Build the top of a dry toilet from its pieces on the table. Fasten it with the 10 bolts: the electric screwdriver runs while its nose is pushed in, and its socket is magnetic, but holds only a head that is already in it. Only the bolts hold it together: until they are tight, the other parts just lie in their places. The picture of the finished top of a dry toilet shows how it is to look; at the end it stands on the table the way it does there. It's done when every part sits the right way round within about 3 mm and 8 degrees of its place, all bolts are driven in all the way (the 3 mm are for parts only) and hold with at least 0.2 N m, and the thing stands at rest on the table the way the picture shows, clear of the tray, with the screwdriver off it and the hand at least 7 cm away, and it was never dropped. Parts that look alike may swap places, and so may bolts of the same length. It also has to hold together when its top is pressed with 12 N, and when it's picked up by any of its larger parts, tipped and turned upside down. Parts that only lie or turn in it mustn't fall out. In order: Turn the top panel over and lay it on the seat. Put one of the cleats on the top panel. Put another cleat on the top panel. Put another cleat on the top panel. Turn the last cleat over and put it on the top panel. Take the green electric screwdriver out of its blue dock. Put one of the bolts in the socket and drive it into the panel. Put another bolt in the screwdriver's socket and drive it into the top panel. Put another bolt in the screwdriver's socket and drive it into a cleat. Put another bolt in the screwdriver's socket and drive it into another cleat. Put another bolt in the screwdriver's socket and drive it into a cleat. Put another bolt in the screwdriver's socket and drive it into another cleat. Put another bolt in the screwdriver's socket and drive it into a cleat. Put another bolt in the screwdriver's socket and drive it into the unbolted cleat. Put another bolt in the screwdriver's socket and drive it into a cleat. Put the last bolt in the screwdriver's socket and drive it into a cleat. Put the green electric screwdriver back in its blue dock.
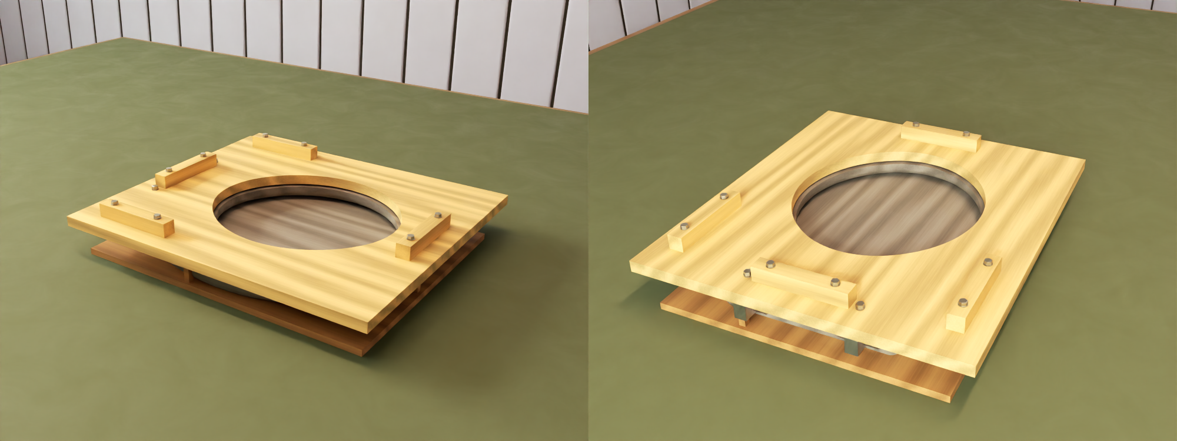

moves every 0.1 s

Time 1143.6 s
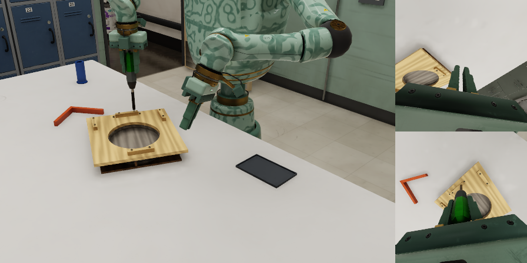C527 R446612568500600501598500481030e414543632 L492619480460590485466470411009e584568501

hold
hold
hold
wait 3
R501500501
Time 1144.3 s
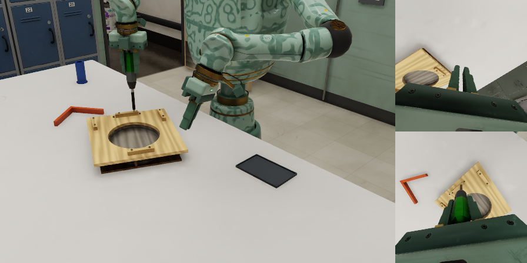C527 R446612568500600501598500481030e414543632 L492619480460590485466470411009e584568501

R501501501
R500503501
R500504501
R500505501
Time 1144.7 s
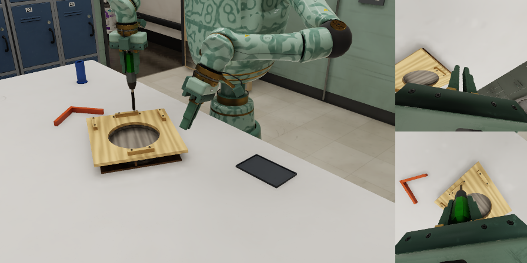C527 R446613568500600500598500481030e414543632 L492619480460590485466470411009e584568501

R500505501
R500505501
hold
hold
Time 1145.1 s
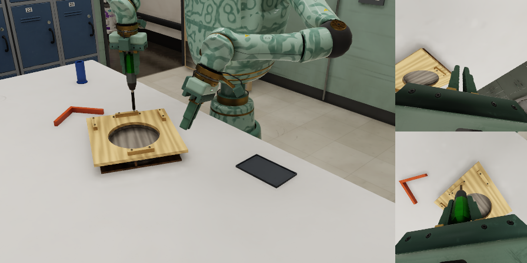C527 R446613568500600501598500481030e414544632 L492619480460590485466470411009e584568501

hold
R501504501
hold
R500504501
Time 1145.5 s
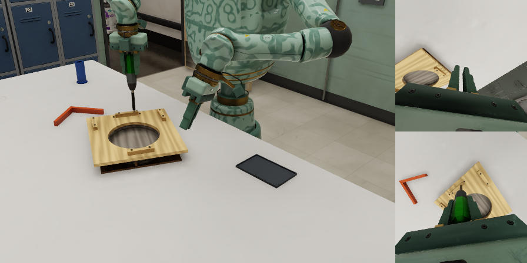C527 R446613568500600501598501481030e414544631 L492619480460590485466470411009e584568501

hold
hold
hold
R500504501
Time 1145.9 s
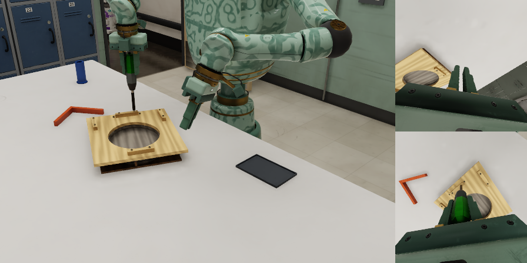C527 R446613568500600501598500481030e414544631 L492619480460590485466470411009e584568501

hold
hold
hold
R500504501
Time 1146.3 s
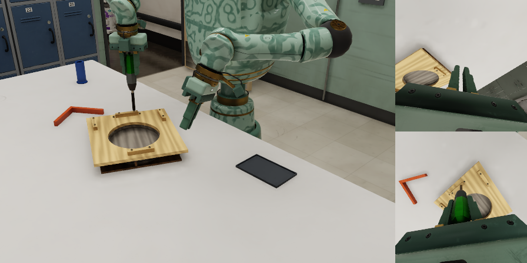C527 R446614568500600501598500481030e414544631 L492619480460590485466470411009e584568501

hold
hold
R500504501
hold
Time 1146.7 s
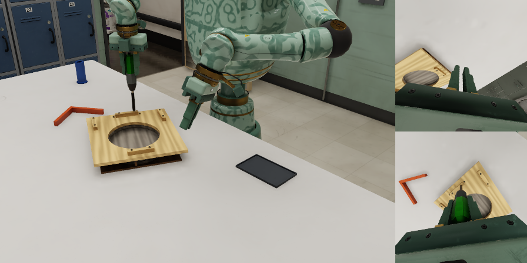C527 R446614568500600501598500481030e414544631 L492619480460590485466470411009e584568501

hold
R501504501
hold
R501504502
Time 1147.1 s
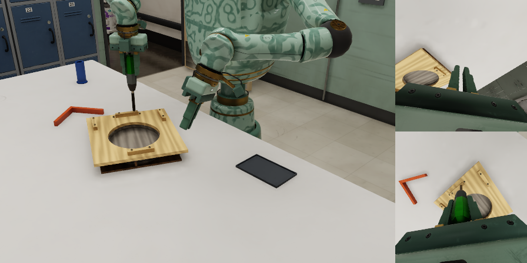C527 R446614568500600501598501481030e414544631 L492619480460590485466470411009e584568501

R500504502
hold
R500504501
hold
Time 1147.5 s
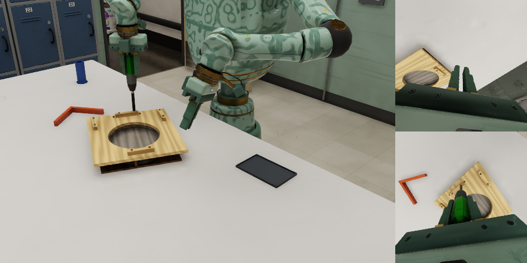C527 R446614568500600501598500481030e414544632 L492619480460590485466470411009e584568501

hold
hold
R500504501
hold
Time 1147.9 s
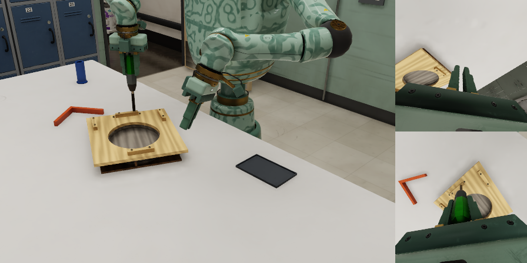C527 R446614568500600501598500481030e414544631 L492619480460590485466470411009e584568501

hold
R500504501
hold
R500505501
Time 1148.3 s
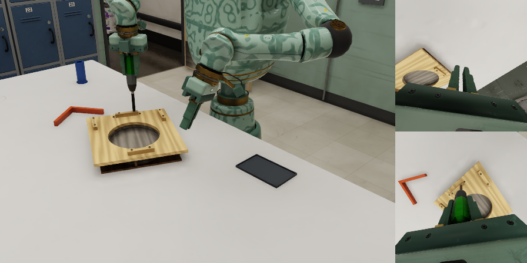C527 R446614568500600501598500481030e414544631 L492619480460590485466470411009e584568501

hold
hold
hold
hold
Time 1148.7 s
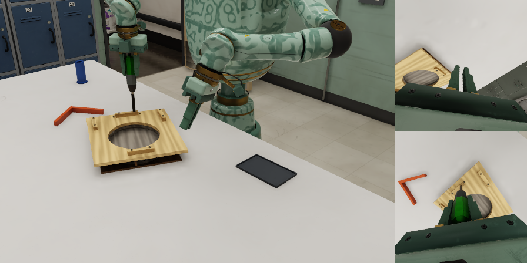C527 R446615568500600501598500481030e414545631 L492619480460590485466470411009e584568501

hold
hold
hold
hold
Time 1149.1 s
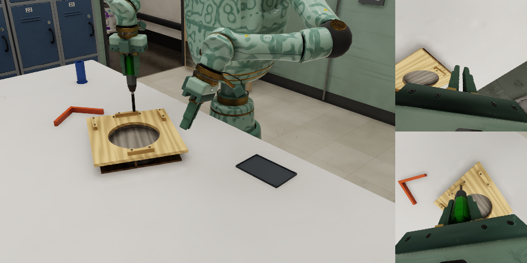C527 R446615568500600501598500481030e414545631 L492619480460590485466470411009e584568501

hold
hold
R500504501
hold
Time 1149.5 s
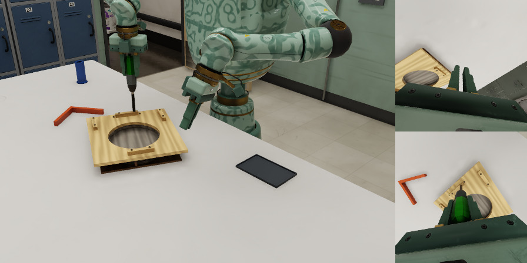C527 R446615568500600501598500481030e414545631 L492619480460590485466470411009e584568501

hold
hold
hold
hold
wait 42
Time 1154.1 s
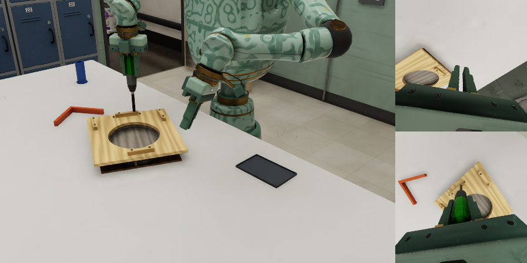C527 R446615568500600501598500481030e414545631 L492619480460590485466470411009e584568501

hold
hold
hold
hold
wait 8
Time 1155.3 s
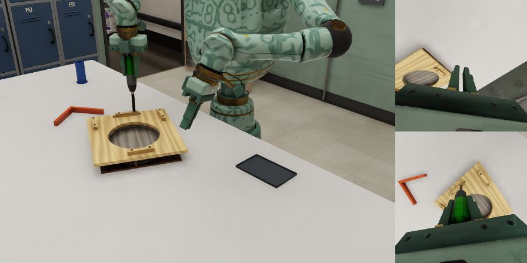C527 R446615568500600501598500481030e414545631 L492619480460590485466470411009e584568501

hold
hold
hold
hold
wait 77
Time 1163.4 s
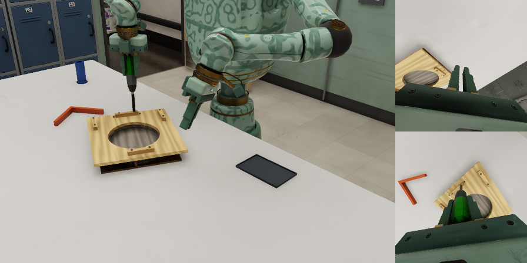C527 R446615568500600501598500481030e414545631 L492619480460590485466470411009e584568501

hold
hold
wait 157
R500503501
R500502501
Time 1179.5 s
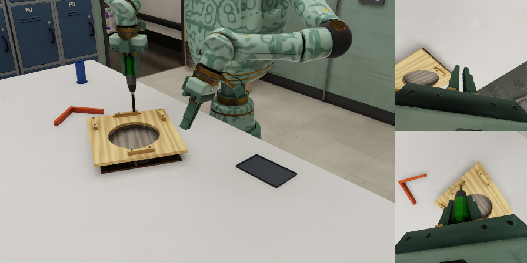C527 R446615568500600501598500481030e414545631 L492619480460590485466470411009e584568501

R500500501
R500498501
R500495501
R500490501
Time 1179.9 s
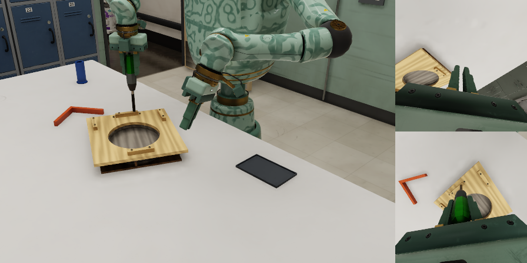C527 R446614568500600501598500481030e414544632 L492619480460590485466470411009e584568501

R500483502
R499479503
R496480508500503500500
R489483516500505500500 L500500500
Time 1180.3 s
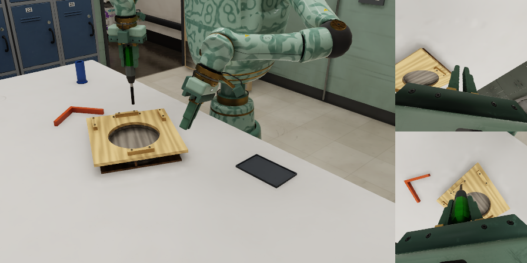C527 R445608569500600501598500481030e413539633 L492619480460590485466470411009e584568501

R482487526500508500500
R477490535500511500500
R474493541500513500500
R472494543501513500500
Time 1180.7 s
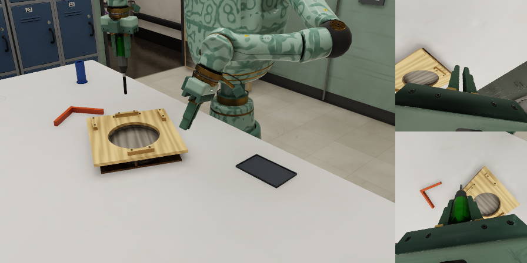C527 R436602583500600500594500466030e408535649 L492619480460590485466470411009e584568501

R472495543501513500500
R472495542501514500500
R471495543500514500500
R470495544500514500500
